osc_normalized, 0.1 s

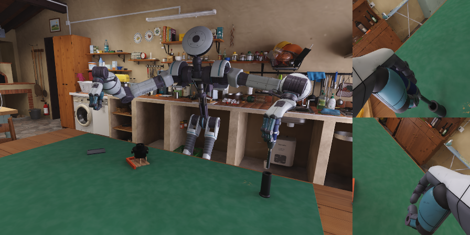R 825 -336 305, 0 0 -100, 91 42 0, 0, tips 24 46 134, 27 71 136, 8 54 93. L 735 627 275, 3 0 -100, -94 35 -3, 26, tips 21 -34 153, 33 -79 154, 9 -82 154. Base. Camera 1669 665 531, -86 -46 -21, -48 88 2

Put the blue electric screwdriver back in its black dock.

[0.000, 0.000, 0.000, 0.000, 0.000, 0.000, 1.00, 0.000, 0.000, 0.000, 0.000, 0.000, 0.000, 0.000, 0.000, 0.000, 0.001, 0.000, -0.054, 0.000, 0.000, 0.000, 0.81, 0.000, 0.000, 0.000, 0.000, 0.000, 0.000, 0.000, 0.000, 0.000, 0.000, 0.000, 0.000]
